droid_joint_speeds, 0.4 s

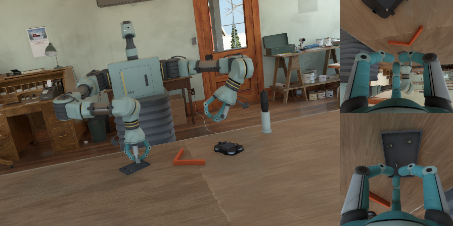R joints 81 20 -93 97 -132 103 49, 482 -50 787, 0 0 -100, -100 6 0, 12, tips 0 -14 133, 12 7 133, -12 7 133. L joints 85 56 -82 81 -91 105 6, 503 283 916, -15 -56 -81, 94 16 -29, 12, tips 0 14 133, 12 -7 132, -13 -7 133. Torso joints 287. Base. Camera 1581 8 1247, -97 9 -24, 13 98 -15

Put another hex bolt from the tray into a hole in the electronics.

[-0.04, 0.00, -0.02, -0.02, -0.02, -0.04, -0.02, 0.91, 0.000, 0.000, 0.000, 0.000, 0.000, 0.000, 0.000, 0.000, 0.000, 0.00, 0.00, 0.00, 0.00, 0.00, 0.00, 0.00, 0.91, 0.000, 0.000, 0.000, 0.000, 0.000, 0.000, 0.000, 0.000, 0.000, 0.000, 0.000, 0.000, 0.000]
